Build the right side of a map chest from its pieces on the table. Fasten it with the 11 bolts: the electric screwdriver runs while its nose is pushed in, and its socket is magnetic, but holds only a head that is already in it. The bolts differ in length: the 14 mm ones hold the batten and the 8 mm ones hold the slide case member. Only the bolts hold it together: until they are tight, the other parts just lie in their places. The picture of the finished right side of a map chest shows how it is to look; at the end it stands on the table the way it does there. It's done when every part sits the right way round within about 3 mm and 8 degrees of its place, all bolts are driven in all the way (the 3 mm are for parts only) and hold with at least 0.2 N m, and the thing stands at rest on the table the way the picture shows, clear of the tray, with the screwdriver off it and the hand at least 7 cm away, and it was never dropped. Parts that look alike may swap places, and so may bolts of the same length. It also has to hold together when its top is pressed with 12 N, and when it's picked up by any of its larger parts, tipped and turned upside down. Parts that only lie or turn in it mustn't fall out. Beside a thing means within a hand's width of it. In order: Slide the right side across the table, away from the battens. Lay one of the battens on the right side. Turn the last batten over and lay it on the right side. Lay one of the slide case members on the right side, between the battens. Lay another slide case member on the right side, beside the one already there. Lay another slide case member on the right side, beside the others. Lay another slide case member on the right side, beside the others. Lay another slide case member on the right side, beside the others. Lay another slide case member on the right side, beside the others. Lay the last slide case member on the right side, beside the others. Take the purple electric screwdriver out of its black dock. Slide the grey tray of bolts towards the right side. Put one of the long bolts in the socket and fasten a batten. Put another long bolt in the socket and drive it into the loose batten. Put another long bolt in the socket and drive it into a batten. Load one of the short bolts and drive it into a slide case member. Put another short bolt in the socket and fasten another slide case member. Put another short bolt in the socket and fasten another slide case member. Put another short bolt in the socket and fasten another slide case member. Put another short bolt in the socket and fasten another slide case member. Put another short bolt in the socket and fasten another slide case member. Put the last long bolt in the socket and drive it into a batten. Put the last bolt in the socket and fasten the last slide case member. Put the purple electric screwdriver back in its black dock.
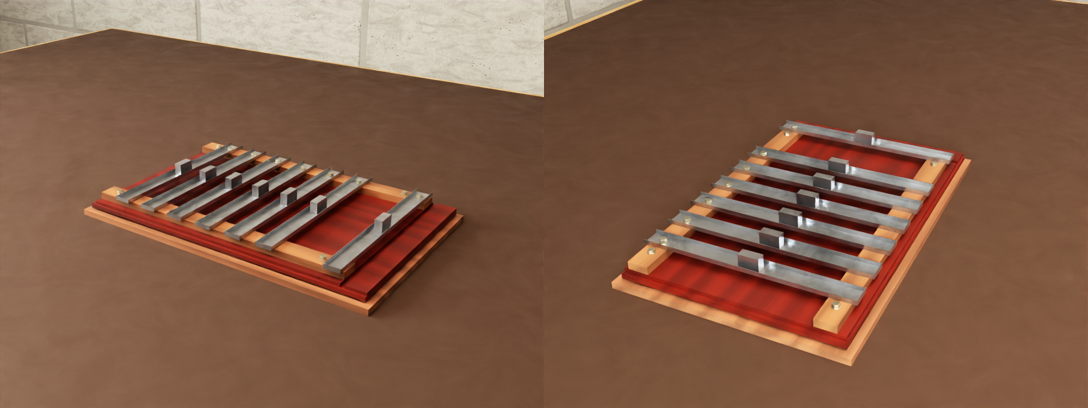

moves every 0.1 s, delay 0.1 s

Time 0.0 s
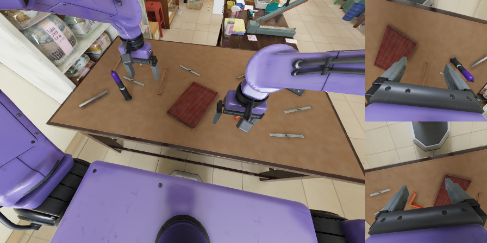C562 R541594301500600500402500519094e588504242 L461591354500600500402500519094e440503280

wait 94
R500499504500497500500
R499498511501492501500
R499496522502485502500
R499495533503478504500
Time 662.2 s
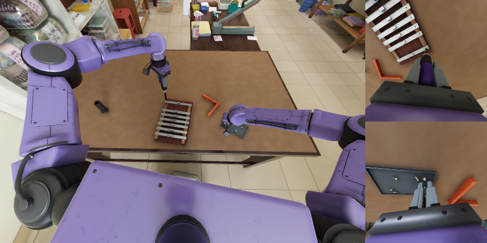C562 R569670342511594532405500532010e614569279 L473628382501600502431499573031e420552319

R501507499
R500504500500502500500
R500502500
R500501500
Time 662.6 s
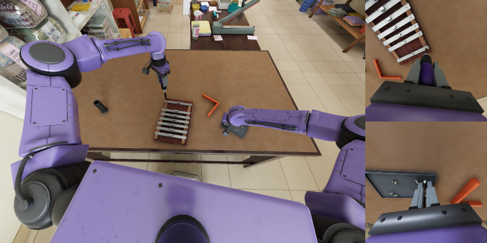C562 R569671342512594532406500535010e614570279 L473627382501600502431500573031e420552319

hold
hold
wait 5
R500500499500500500490
hold
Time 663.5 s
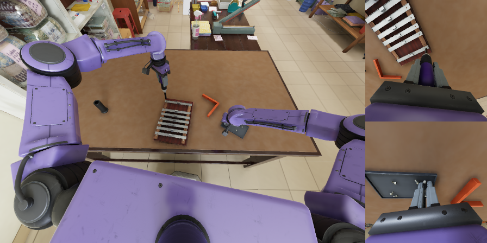C562 R569672342512594532406500535010e613571279 L473627382501600502431500573031e420552319

hold
hold
hold
hold
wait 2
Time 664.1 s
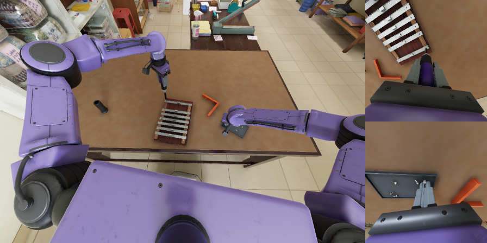C562 R569672342512594532406500535002e613570279 L473627382501600502431500573031e420552319

hold
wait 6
L501499499500499499500
R500498500 L503498497500496498500
R499495500500501501500 L506497494499492495500
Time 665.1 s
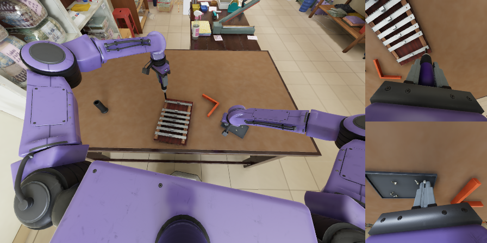C562 R569672342512594532406500535002e613571279 L473627382501600502431500572031e420552319

R494491501500506503500 L511496490497485492500
R487488503499512507500 L516496485495478488500
R478489506498521512500 L522496480492471484500
R471491508497529517500 L526497477489466481500e482502494
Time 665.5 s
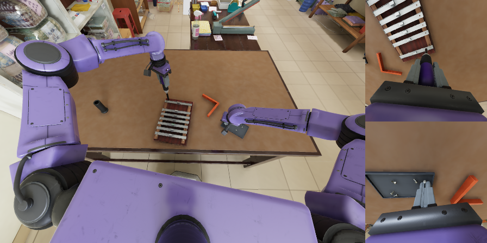C562 R568670343511594531408497540002e613569280 L476626379509600500422507562031e418551318

R463494509495537521500 L529499474486464480500
R458496509493542523500e484508514 L530501473483463480500
R455496510491546524500 L531504471481464480500
R454497510489547523500e480511515 L531506471479465481500
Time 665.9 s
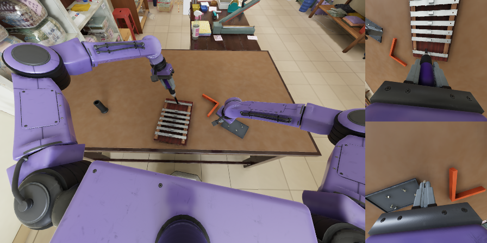C562 R557667345501597524431483571002e609570283 L485626372530595495409531526031e413551316

R454497510487548522500 L532509471478467482500e487513497
R455497509485547520500 L531510473478471484500
R458498508485543518500 L527513478481477487500
R462495507486538515500 L523510484485483490500
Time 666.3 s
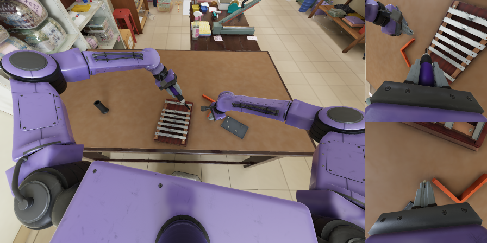C562 R543667349487598513482484597002e602574288 L495630363552585489415550482031e408555315

R470496506489529511500 L516509490490490494500
R479497504492520507500 L510508494
R488498502496511504500 L505504497498498499500
R494499501498505502500
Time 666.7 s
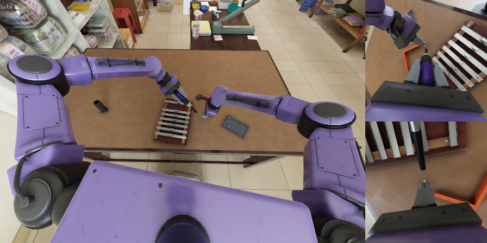C562 R532665351477597506520498598002e596575292 L502632359561578486424553463031e409558315

L501500499
L500499499500500499500
hold
L500499500
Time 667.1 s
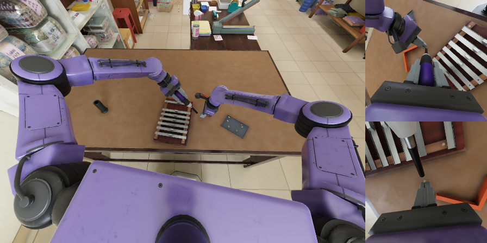C562 R530665351475597506524500597002e595575293 L502633358561578487424553462031e409558316

hold
hold
hold
hold
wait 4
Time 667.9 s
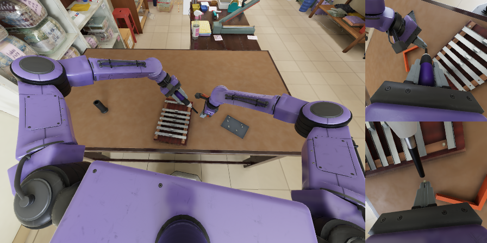C562 R530665351475597506524500597002e595575293 L502633358561578486424553462031e409558316

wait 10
R500499499
R498497500
R495495501
R493493502
R491492502
R492492502
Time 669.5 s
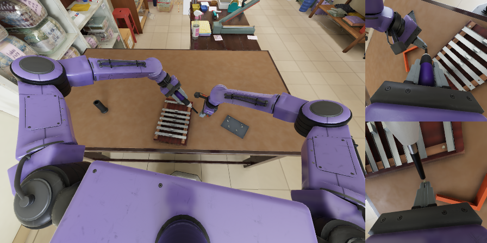C562 R529664351475597506524500597002e595574293 L502633358561578486424553462031e409558316

R494493501
R496494500
R498496500
hold
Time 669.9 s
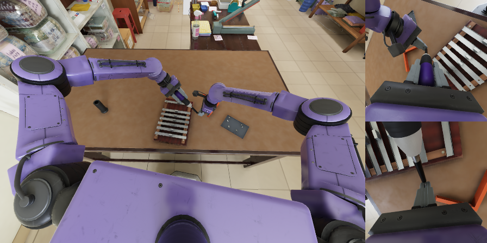C562 R527662352475597506524500597002e593573294 L502633358561578486424553462031e409558316

R498499501
R497499501
R497500500
R497499498
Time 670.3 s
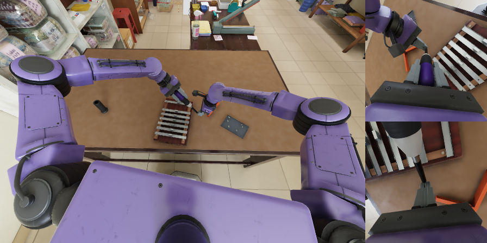C562 R527661352476597506524500597002e593573294 L502633359561578487424553462031e409558316

R498498497
R499498497
R501497498
R501497500
